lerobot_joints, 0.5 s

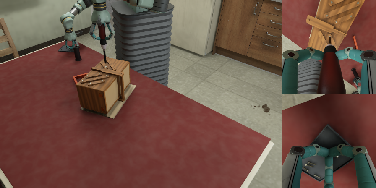R joints 61 32 -82 82 -147 101 130, 514 -211 6, -3 -10 -99, 34 93 -10, 0, tips 0 -9 131, 7 3 131, -7 4 131. L joints 125 75 -111 105 -123 125 -4, 403 457 344, 0 2 -100, 99 17 1, 25, tips 0 23 132, 18 -9 132, -17 -9 132. Torso joints 402. Base. Camera 634 1547 835, -29 -74 -61, -93 37 -1
{"right_j1.pos": 60.7, "right_j2.pos": 31.6, "right_j3.pos": -82.3, "right_j4.pos": 81.9, "right_j5.pos": -147.1, "right_j6.pos": 101.3, "right_j7.pos": 130.0, "right_grip.pos": 0, "right_thumb_x.pos": 0.0, "right_thumb_y.pos": -8.6, "right_thumb_z.pos": 131.2, "right_index_x.pos": 7.2, "right_index_y.pos": 3.2, "right_index_z.pos": 130.8, "right_middle_x.pos": -7.1, "right_middle_y.pos": 3.6, "right_middle_z.pos": 130.8, "left_j1.pos": 125.4, "left_j2.pos": 74.9, "left_j3.pos": -111.3, "left_j4.pos": 105.4, "left_j5.pos": -122.9, "left_j6.pos": 124.9, "left_j7.pos": -4.4, "left_grip.pos": 18, "left_thumb_x.pos": 0.0, "left_thumb_y.pos": 22.7, "left_thumb_z.pos": 131.7, "left_index_x.pos": 18.0, "left_index_y.pos": -9.4, "left_index_z.pos": 131.7, "left_middle_x.pos": -17.2, "left_middle_y.pos": -8.6, "left_middle_z.pos": 131.6, "t1.pos": 401.6, "forward.pos": 0.0, "left.pos": 0.0, "turn_left.pos": 0.0}

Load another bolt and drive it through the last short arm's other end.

{"right_j1.pos": 62.7, "right_j2.pos": 32.6, "right_j3.pos": -82.4, "right_j4.pos": 84.3, "right_j5.pos": -146.6, "right_j6.pos": 103.7, "right_j7.pos": 130.0, "right_grip.pos": 0, "right_thumb_x.pos": 0.0, "right_thumb_y.pos": -7.0, "right_thumb_z.pos": 130.0, "right_index_x.pos": 4.4, "right_index_y.pos": 2.4, "right_index_z.pos": 129.3, "right_middle_x.pos": -4.4, "right_middle_y.pos": 2.7, "right_middle_z.pos": 129.5, "left_j1.pos": 125.5, "left_j2.pos": 74.7, "left_j3.pos": -111.2, "left_j4.pos": 105.4, "left_j5.pos": -122.9, "left_j6.pos": 125.0, "left_j7.pos": -4.4, "left_grip.pos": 8, "left_thumb_x.pos": 0.0, "left_thumb_y.pos": 7.8, "left_thumb_z.pos": 121.7, "left_index_x.pos": -0.9, "left_index_y.pos": 2.6, "left_index_z.pos": 115.6, "left_middle_x.pos": -0.3, "left_middle_y.pos": 0.5, "left_middle_z.pos": 118.6, "t1.pos": 401.6, "forward.pos": 0.1, "left.pos": 0.0, "turn_left.pos": 0.0}
